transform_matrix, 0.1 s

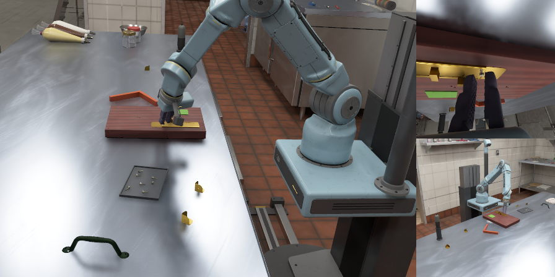R 541 -125 59, 19 -34 -92, 87 49 1, 12. Base. Camera 576 1105 586, -13 -89 -43, -99 11 7
matrix: -0.447 0.873 0.194 0.541 0.805 0.487 -0.338 -0.125 -0.390 0.006 -0.921 0.059; gripper: 0.012
base: 0.000 0.000 0.000

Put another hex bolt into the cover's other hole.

matrix: -0.449 0.873 0.190 0.542 0.808 0.487 -0.331 -0.124 -0.382 0.005 -0.924 0.061
